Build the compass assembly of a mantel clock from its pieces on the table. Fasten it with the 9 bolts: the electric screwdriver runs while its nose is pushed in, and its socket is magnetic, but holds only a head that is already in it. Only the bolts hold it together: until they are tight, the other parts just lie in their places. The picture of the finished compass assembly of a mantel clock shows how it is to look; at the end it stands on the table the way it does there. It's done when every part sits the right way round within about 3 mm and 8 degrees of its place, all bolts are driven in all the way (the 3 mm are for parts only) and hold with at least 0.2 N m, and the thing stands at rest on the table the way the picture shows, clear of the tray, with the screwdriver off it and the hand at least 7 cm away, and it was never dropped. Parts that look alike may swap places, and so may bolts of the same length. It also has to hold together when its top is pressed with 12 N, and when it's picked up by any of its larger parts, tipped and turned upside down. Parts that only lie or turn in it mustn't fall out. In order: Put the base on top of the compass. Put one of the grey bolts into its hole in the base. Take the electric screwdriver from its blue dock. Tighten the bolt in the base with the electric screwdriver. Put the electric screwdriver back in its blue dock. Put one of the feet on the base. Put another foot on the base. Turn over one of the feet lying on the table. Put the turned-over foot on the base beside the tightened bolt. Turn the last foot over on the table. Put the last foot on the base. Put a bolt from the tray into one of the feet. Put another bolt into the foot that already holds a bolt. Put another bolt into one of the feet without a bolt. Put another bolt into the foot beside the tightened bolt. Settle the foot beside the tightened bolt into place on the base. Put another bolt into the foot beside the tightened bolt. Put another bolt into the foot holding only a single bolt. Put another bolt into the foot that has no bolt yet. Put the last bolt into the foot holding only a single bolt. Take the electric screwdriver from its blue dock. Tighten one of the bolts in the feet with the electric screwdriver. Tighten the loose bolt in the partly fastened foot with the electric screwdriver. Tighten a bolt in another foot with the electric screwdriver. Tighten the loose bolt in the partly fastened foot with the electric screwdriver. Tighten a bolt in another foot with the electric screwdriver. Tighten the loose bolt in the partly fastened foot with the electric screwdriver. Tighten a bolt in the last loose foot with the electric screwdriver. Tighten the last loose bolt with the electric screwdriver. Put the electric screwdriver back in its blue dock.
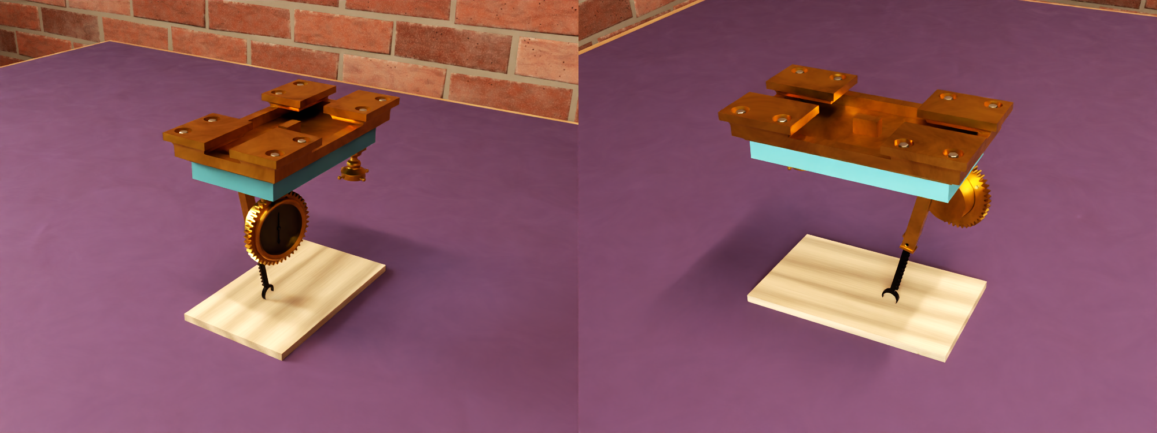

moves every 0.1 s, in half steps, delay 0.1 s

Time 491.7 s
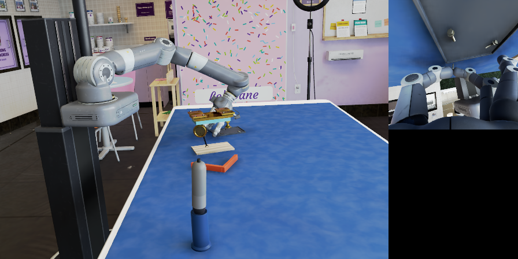C517 R506622658436573476513479403000t500487658i530605671m500509660r470606671e461530663

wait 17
R500500500
R502504501
R506506501
R510504502
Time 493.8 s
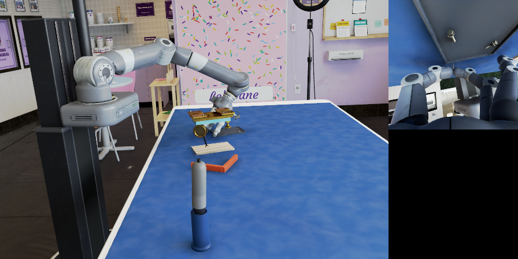C517 R506623658436573476513479403000t500487658i530605671m500509660r470606671e462530662

R510500502
R510496502
R510492502
R512492503
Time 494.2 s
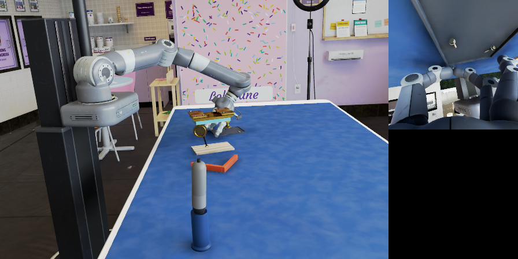C517 R508623659436573476513479403000t500487658i530605671m500509660r470606671e464531661

R512494503
R509496504
R507498503
hold
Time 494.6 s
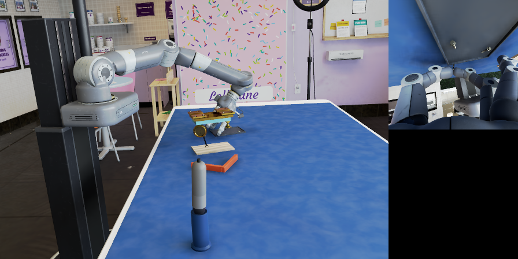C517 R511622660436573476513479403000t500487658i530605671m500508660r470606671e465532659

R500498500
R496492500
R490484498
R486474493502502496500
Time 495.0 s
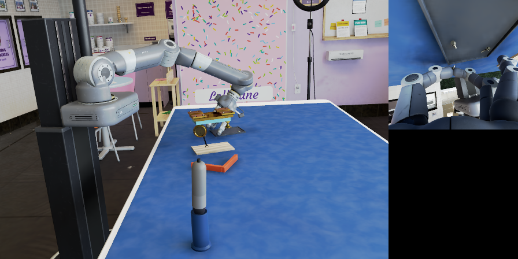C517 R510620660436573476513480403000t500487658i530605671m500508660r470606671e464530660

R483468490503502488500
R488466488506504472500e424448544
R494468484511508459500
R498468481514510451500
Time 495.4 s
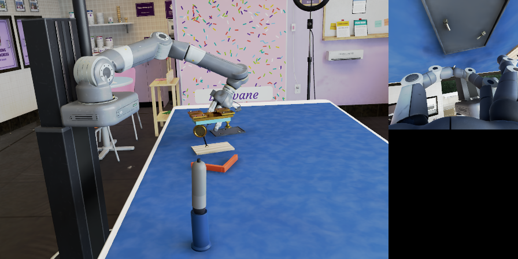C517 R508614658447583481507483402000t500487658i530605671m500508660r470606671e449519668

R500468480517508446500
R500470480516506448500e381470537
R500474482513504453500
R501484485509502462500
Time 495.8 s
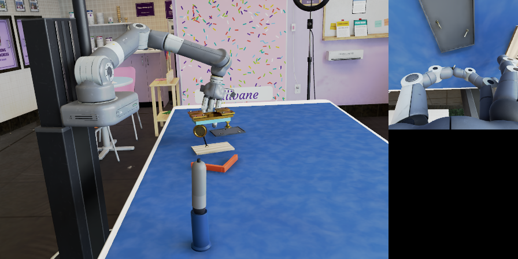C517 R508608654482598496496495400000t500487658i530605671m500508660r470606671e426511676

R501490489506500474500
R501494494503500484500
hold
hold
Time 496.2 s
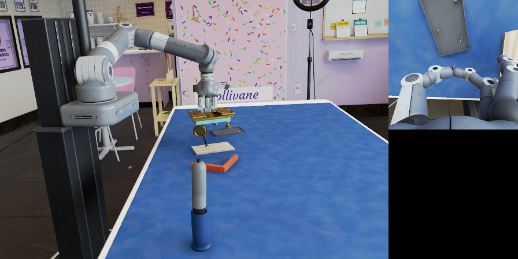C517 R509606652500600501495501400000t500487658i530605671m500508660r470606671e417510677

hold
hold
hold
hold
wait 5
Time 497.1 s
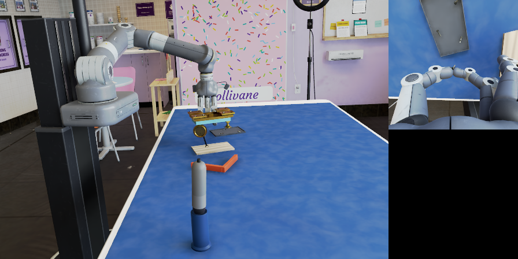C517 R509606652499600500495500400000t500487658i530605671m500508660r470606671e417510677

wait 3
Re504476491
Re513446477
Re517432468
Re518432466
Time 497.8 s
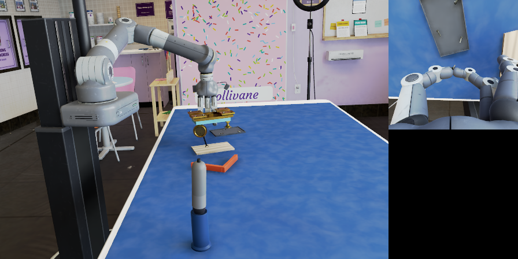C517 R509606652499600500495500400000t500487658i530605671m500508660r470606671e420501673

Re521436464
Re522438462
Re523444460
Re522448457
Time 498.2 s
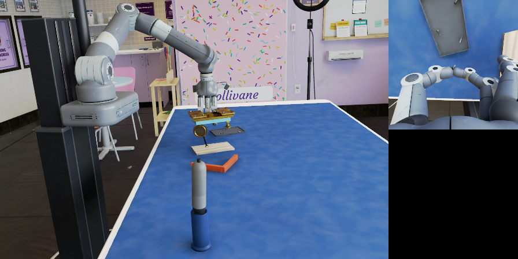C517 R509606652499600500495500400000t500487658i530605671m500508660r470606671e425487665

Re525452456
Re526456455
Re526460455
Re525464456
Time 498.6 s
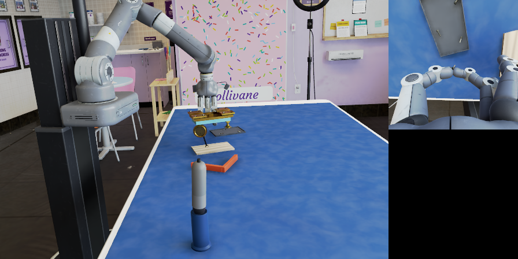C517 R509606652499600500495500400000t500487658i530605671m500508660r470606671e431477655

Re527466457
R498500499e527470457
Re527474457
Re524478458
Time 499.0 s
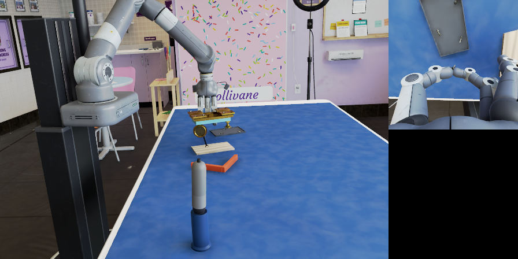C517 R509606652499600500495500400000t500487658i530605671m500508660r470606671e436471645

Re524480458
Re525482461
Re524484463
Re524486463
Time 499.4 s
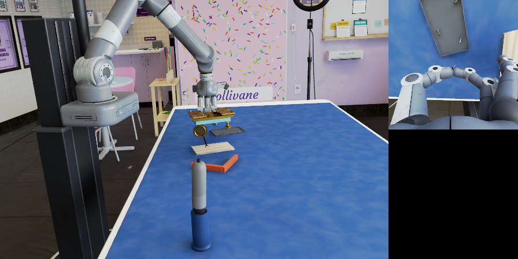C517 R509606652499600500495500400000t500487658i530605671m500508660r470606671e442467636

Re522488462
Re522490462
Re521492465
R500498500
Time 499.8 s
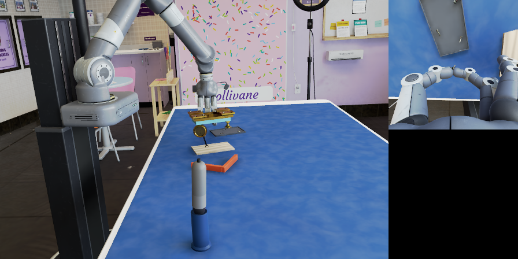C517 R509606652499600500495500400000t500487658i530605671m500508660r470606671e446464628

hold
hold
hold
hold
hold
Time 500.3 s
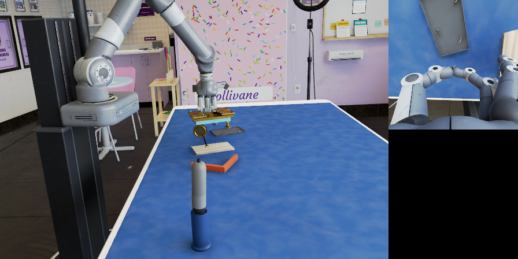C517 R509606652499600500495500400000t500487658i530605671m500508660r470606671e447464628

hold
hold
hold
hold
Rt500502499
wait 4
R501496498
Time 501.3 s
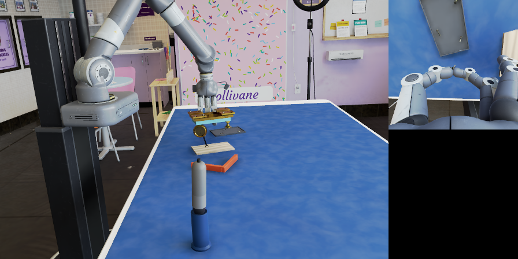C517 R509606652499600500495500400000t500487658i530605671m500508660r470606671e447464628

R501486498
R502472496
R501452498
R500436500
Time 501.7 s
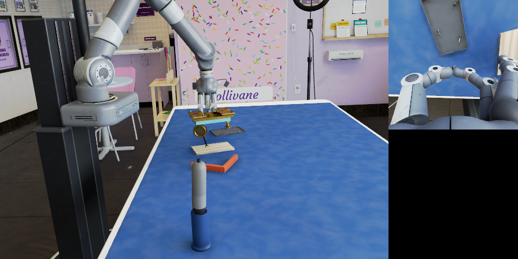C517 R509600651499600500495500400000t500487658i530605671m500508660r470606671e444461626

R499430502
R499430502
R501432498
R507436490500494500500
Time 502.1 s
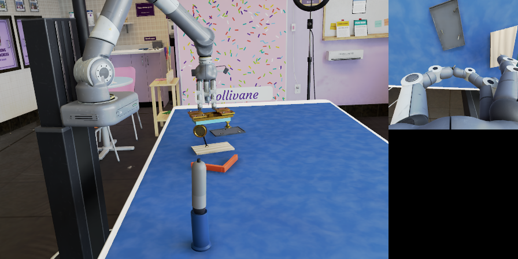C517 R509584651500600500495500400000t500487658i530605671m500508660r470606671e437455620

R512446475503482499500
R518460451503468499500
R524478425505452498500
R528492412508440497500
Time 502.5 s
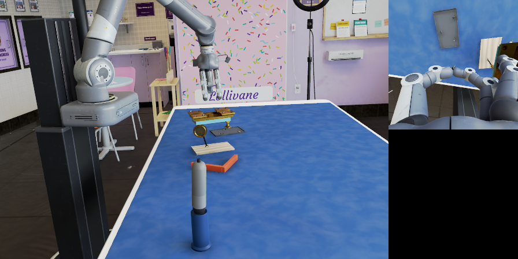C517 R513575641501600503519503402000t500487658i530605671m500508660r470606671e435452611

R531498406508440497500
R532500404508442497500
R532500409510442498500
R531500411509442500500
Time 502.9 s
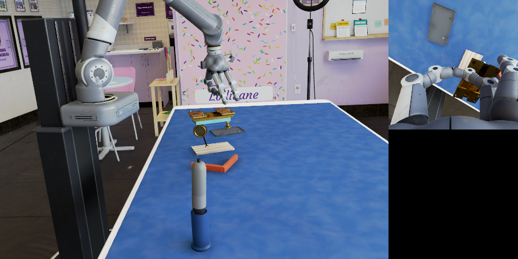C517 R520575620500599510561508421000t500487658i530605671m500508660r470606671e439451601

R534498410509442500500
R536500409508442502500
R534502414508444502500
R529504423508446502500
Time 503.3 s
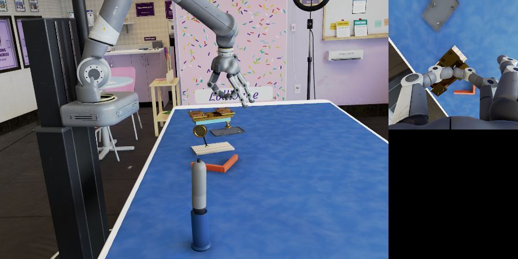C517 R528575599493598516591513460000t500487658i530605671m500508660r470606671e448454593

R520514443505460503500
R511528468502480501500
R505532489500492500500
R501524498
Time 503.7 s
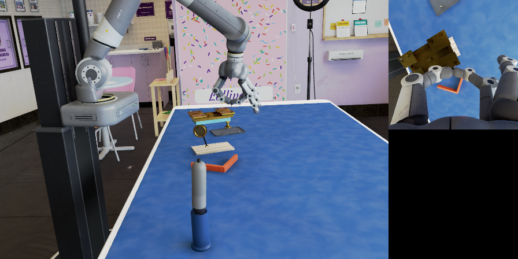C517 R530580593489598517596515475000t500487658i530605671m500508660r470606671e455458589

R500514500
hold
hold
hold
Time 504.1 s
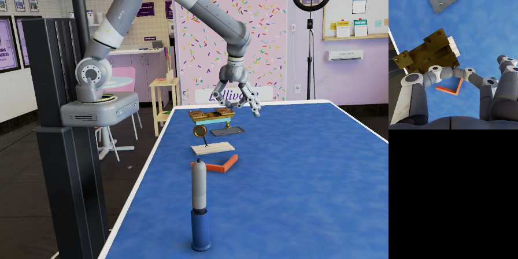C517 R530582593489598517596515474000t500487658i530605671m500508660r470606671e456459589

hold
hold
hold
R498500499500498500500
hold
R500500500
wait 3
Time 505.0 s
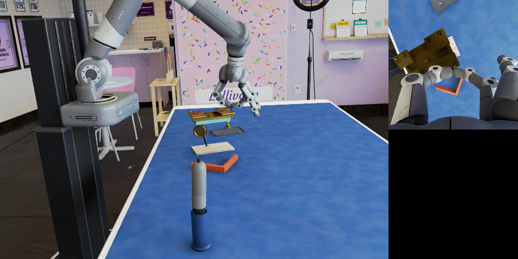C517 R530582593489598517596515475000t500487658i530605671m500508660r470606671e456459589

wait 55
R500502500
R499506502
R499508502
R499508502
R497506501
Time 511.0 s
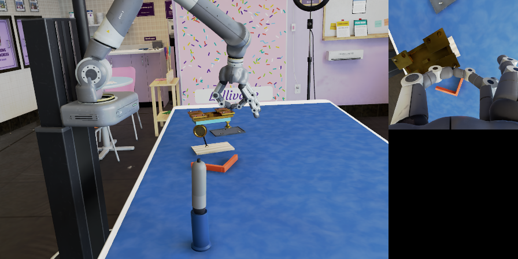C517 R530583593489598517596515475000t500487658i530605671m500508660r470606671e457459589

hold
hold
R500500500
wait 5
R500500500497500501500
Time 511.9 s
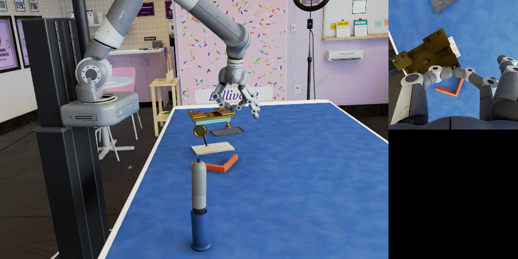C517 R530584593489598517596515475000t500487658i530605671m500508660r470606671e457459589

R499500502
hold
hold
hold
hold
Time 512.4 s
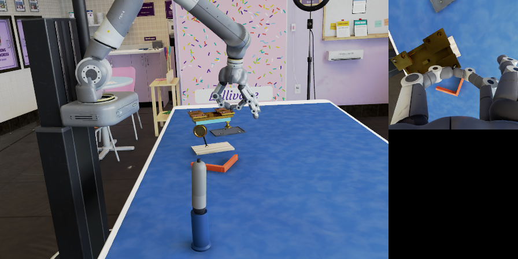C517 R530584593489598516596515475000t500487658i530605671m500508660r470606671e457459590

hold
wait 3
R499500497503500499500
R500500496505500498500
hold
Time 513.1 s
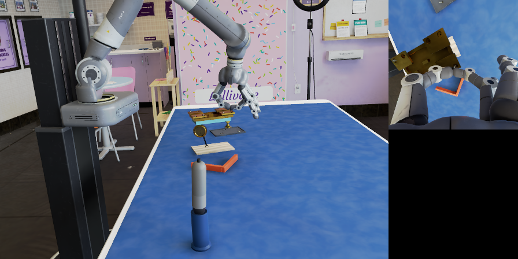C517 R530584593489598517596515475000t500487658i530605671m500508660r470606671e457459589

hold
hold
hold
R500500500
hold
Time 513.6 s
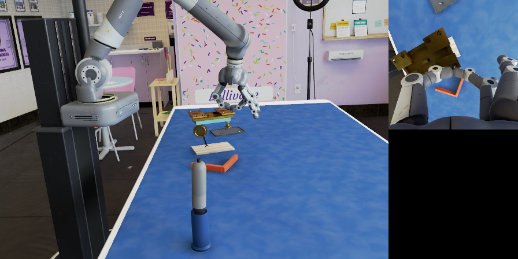C517 R530584593490598518596515475000t500487658i530605671m500508660r470606671e457459589

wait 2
R500500500497500501500
R500500500495500502500
R501500503
hold
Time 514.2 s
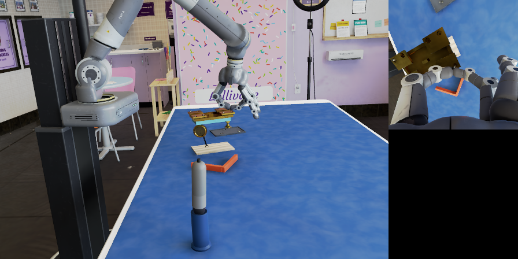C517 R530584593489598516596515475000t500487658i530605671m500508660r470606671e457459590

hold
hold
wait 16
R498506499
R498510499e500510500
